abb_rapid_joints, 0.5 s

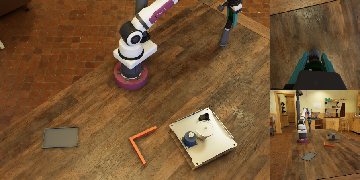R joints -72 51 60 -18 64 -17, 183 555 910, 8 24 -97, 95 -32 0, 34. Camera 673 -657 1880, -42 44 -79, 70 71 2
MoveAbsJ [-71.8,50.7,60.2,-17.6,64.0,-16.9], vmax, fine, tool0;
g_MoveTo 34.0;

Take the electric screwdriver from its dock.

MoveAbsJ [-71.8,48.7,58.7,-19.0,67.6,-17.9], vmax, fine, tool0;
g_MoveTo 0.0;
